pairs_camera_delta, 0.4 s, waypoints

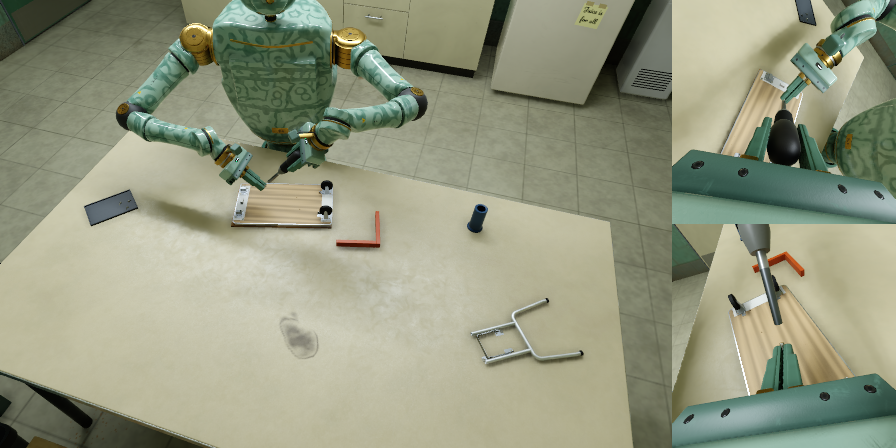R -232 -120 1417, 73 59 34, -30 73 -62, 2. L -124 -177 1292, -61 36 71, -11 -92 37, 34. Base. Camera 1854, 1 -65 -76

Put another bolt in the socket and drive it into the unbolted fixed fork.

R: position x=+0 y=+0 z=+0 grip=+2 | L: position x=-3 y=+2 z=+7 rotation rx=+0.0 ry=-0.1 rz=+0.1 grip=-10
